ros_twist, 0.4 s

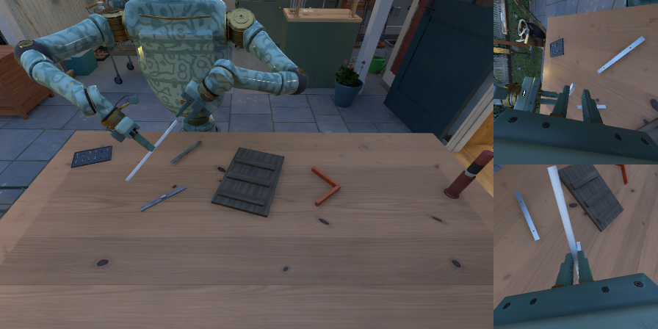R 500 -57 172, 0 59 -81, 66 61 45, 10. L 407 45 231, -1 -71 -71, 0 71 -71, 23. Base. Camera 1120 262 690, -72 1 -69, 0 100 1

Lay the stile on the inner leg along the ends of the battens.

right_twist: {linear: {x: -0.049, y: 0.079, z: 0.040}, angular: {x: 0.25, y: -0.79, z: 0.93}}
right_gripper: {position: 0.000}
left_twist: {linear: {x: 0.000, y: 0.000, z: 0.000}, angular: {x: 0.00, y: 0.00, z: 0.00}}
left_gripper: {position: 0.023}
cmd_vel: {linear: {x: 0.000, y: 0.000}, angular: {z: 0.000}}
